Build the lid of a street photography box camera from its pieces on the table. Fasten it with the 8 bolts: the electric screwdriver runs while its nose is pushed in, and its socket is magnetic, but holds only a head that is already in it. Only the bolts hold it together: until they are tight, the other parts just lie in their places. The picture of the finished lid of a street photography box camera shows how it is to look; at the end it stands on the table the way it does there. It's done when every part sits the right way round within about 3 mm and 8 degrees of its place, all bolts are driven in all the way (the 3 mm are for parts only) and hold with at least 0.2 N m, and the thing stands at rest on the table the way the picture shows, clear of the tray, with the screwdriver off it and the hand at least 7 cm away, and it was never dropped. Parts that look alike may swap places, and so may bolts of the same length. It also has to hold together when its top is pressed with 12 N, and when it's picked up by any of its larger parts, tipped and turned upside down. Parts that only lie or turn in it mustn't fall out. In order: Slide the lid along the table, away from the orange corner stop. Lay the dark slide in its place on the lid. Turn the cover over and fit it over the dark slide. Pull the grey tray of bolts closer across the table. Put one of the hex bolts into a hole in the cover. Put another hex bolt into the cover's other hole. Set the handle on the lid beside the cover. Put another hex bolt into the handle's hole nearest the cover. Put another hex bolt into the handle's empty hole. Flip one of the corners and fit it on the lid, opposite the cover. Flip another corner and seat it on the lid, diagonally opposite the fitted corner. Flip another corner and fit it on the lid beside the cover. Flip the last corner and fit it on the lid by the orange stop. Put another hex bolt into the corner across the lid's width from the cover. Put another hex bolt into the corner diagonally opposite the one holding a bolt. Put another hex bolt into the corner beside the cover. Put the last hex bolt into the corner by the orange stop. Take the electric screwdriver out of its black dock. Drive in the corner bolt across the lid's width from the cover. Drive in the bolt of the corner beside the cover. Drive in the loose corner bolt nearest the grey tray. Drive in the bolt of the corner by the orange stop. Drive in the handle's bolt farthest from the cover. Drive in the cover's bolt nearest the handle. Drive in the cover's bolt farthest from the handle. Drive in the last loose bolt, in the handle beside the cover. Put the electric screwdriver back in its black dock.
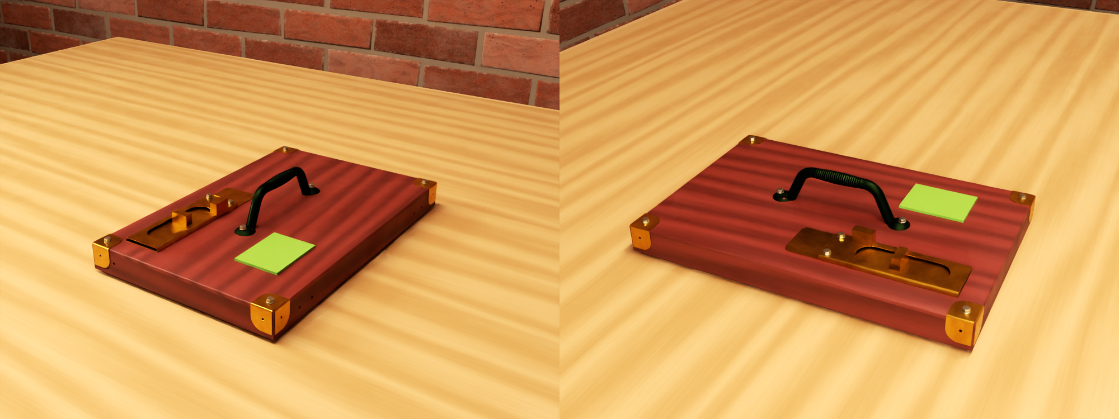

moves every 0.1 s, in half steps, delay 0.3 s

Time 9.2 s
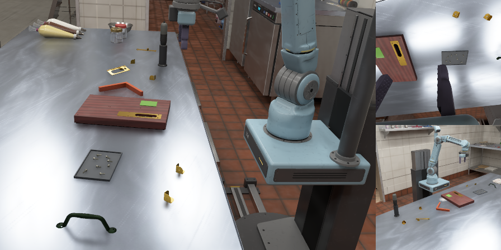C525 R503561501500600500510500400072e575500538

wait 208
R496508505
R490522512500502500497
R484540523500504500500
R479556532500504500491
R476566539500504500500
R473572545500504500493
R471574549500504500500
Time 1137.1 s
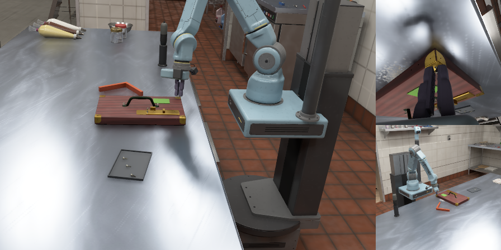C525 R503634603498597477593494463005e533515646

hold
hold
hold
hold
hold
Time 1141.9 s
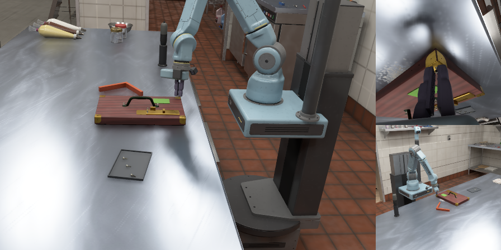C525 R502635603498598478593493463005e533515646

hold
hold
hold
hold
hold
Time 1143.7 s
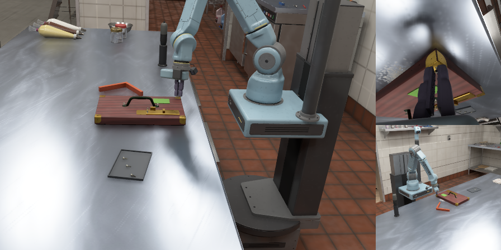C525 R502635603498598478593494463005e533515646

hold
hold
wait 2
R500500497
R500500500
hold
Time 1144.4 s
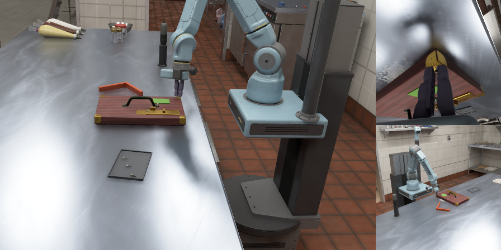C525 R502635603498598478593494463005e533515646

hold
hold
hold
R500502500
hold
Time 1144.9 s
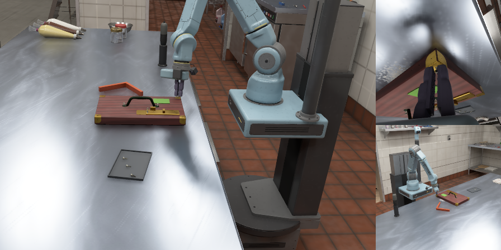C525 R502635603498597477593494463005e533515646

hold
hold
hold
hold
Re502498491
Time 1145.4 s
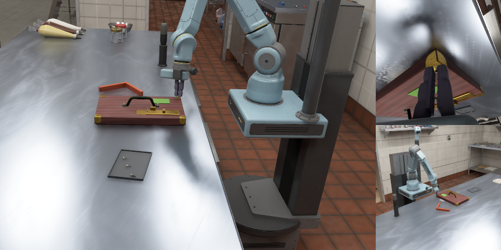C525 R502635603498597477593494463005e533515646

hold
hold
hold
hold
hold
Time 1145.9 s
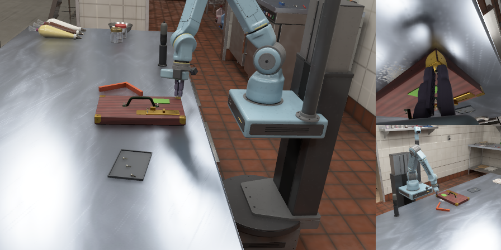C525 R502635603498597477593494463005e533515645

hold
hold
hold
hold
hold
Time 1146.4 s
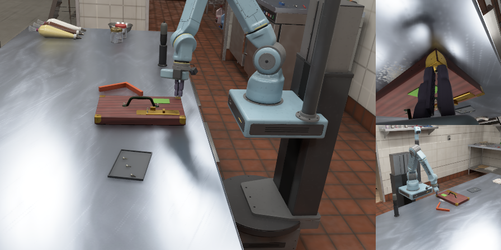C525 R502635603498597477593494463005e533515645

hold
hold
hold
hold
hold
hold
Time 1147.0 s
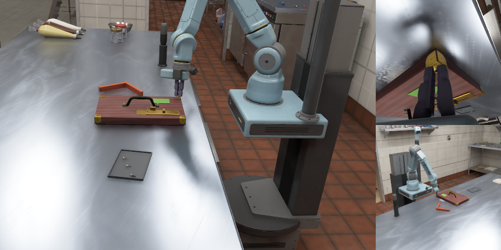C525 R502635603498597477593494463005e533515645

hold
hold
hold
hold
hold
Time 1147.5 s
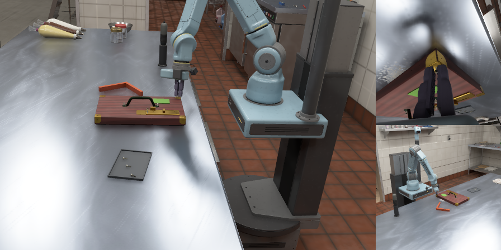C525 R502635603498597477593494463005e533515645

hold
hold
hold
hold
hold
hold
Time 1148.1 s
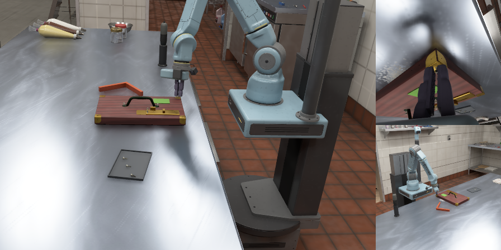C525 R502635603498597477593494463005e533515645

hold
hold
hold
hold
R500500500
hold
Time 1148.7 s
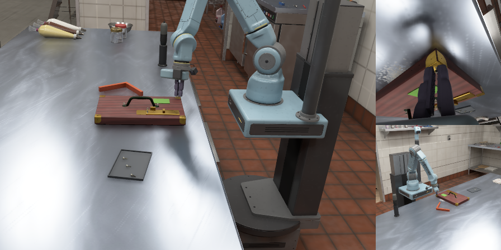C525 R502635603498597477593494463005e533515645

hold
hold
hold
hold
hold
hold
